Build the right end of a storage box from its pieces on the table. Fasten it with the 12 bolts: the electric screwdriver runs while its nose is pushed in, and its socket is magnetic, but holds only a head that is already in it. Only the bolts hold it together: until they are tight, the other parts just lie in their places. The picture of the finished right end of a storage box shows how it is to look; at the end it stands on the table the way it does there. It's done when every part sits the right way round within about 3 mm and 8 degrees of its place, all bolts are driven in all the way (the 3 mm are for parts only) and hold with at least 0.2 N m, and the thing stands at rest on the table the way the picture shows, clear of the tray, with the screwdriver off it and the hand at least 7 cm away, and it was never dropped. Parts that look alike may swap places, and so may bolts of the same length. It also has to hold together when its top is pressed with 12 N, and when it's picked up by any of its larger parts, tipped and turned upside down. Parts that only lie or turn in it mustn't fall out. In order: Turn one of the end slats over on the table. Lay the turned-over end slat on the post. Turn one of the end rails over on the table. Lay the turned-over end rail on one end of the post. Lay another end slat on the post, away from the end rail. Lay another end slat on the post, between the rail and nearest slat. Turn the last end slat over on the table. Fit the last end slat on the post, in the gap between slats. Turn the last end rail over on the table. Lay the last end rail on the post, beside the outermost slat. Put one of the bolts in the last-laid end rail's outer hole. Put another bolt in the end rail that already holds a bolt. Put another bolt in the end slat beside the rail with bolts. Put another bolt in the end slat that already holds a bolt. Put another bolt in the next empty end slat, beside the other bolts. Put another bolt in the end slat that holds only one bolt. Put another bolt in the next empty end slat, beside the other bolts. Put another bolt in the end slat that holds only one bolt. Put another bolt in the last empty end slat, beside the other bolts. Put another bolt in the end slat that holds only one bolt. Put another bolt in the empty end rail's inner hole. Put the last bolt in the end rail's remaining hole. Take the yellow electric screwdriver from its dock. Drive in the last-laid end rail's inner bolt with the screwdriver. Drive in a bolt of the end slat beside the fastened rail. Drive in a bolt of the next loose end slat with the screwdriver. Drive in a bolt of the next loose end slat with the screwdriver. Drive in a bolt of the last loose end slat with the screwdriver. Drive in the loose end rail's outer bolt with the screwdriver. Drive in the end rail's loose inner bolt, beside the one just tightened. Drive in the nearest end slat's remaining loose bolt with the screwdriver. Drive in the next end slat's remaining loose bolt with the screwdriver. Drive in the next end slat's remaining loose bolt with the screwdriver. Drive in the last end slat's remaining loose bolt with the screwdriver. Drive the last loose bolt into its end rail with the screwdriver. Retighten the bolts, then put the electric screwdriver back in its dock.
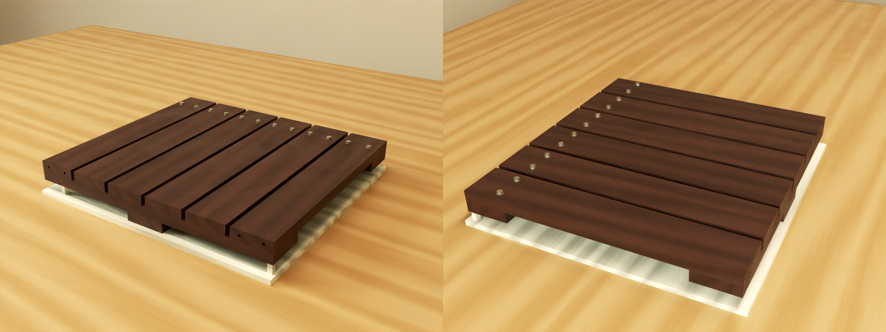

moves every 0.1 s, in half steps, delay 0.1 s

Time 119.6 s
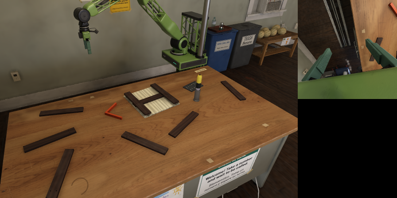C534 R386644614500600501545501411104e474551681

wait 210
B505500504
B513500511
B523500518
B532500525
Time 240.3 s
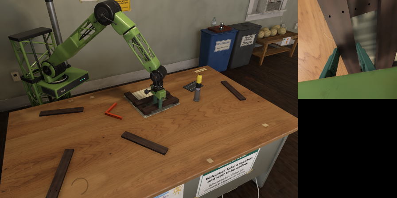C534 R513716537500600499445501584047e440567565

R500502500500500500505
R500500500500500500505
R500486500
R500472497500500500503
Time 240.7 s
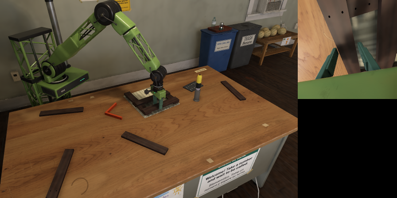C534 R513716537500600499445501584056e440568565

R502466499
R500468500
R501478502
hold
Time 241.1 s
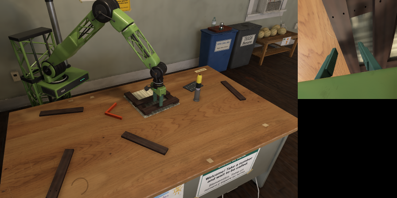C534 R513709537500600499445501584060e437564566

hold
hold
hold
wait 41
R500488500
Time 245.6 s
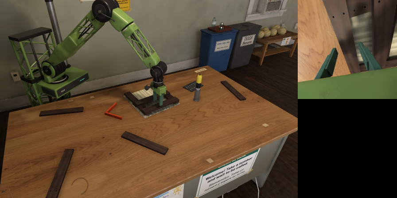C534 R513709537500600499445501584060e437563567

R500468500
R498444501
R498426501
R501414502
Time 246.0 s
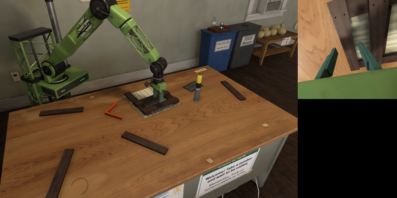C534 R513700537500600499445501584060e434560568

R503410500
R502408499
R500406497
R500408500
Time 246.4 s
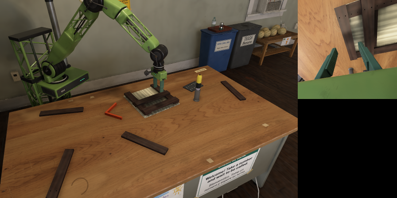C534 R513680537500600499445501584060e426551571

R500410500
R500416500
R500422497
R499438498
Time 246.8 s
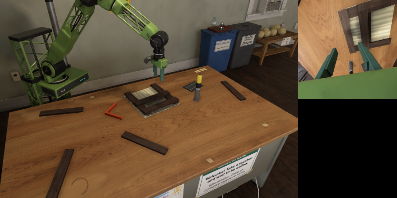C534 R513660537500600499445501584060e419544574

R500454500
R501474502
R500490500
hold
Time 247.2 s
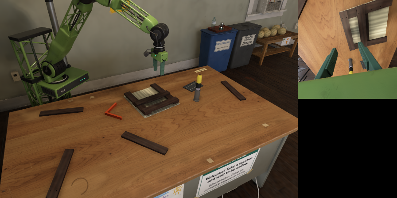C534 R513651537500600499445501584060e415541575

hold
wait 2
B503503501
B507508502
R503502500 B511516503
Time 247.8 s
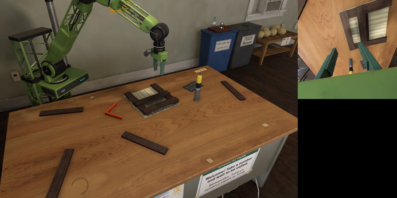C534 R514651537500600499445501584060e416541575

B515523504
B520529506
B525534507
B529539508
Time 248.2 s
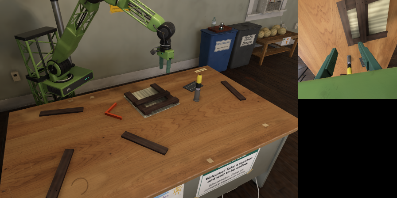C534 R525651545500600499444501583060e426541582

B531543509
B534547509
B538550510
B541553511
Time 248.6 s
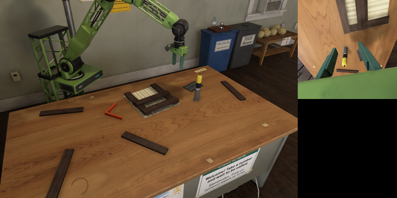C534 R548651561500600499442501582060e448541595

B542554511
B543555511
B543555511
B544553512
